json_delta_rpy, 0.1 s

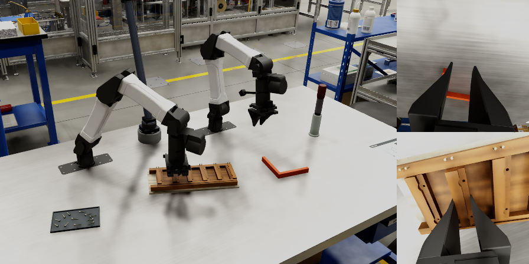R 335 -56 38, -5 1 -100, 38 92 -1, 21. L 271 363 110, 18 -2 -98, 13 99 0, 30. Camera 1417 -640 873, -75 47 -48, 52 85 2

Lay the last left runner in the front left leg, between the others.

{"right": {"position": {"x": -0.2, "y": 0.0, "z": -0.6}, "rotation": {"roll": -0.5, "pitch": -1.0, "yaw": 0.0}, "grip": 0.14}}
